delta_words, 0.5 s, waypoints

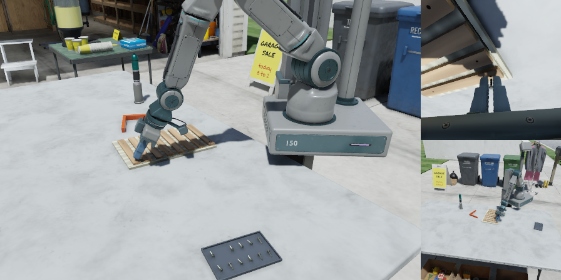R -228 517 946, -50 87 3, 10 8 -99, 6. Base. Camera 556, 0 44 90, 100 0 0

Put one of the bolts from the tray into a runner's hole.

R down 7 away 1 tipaway 0 close 6 B500500500
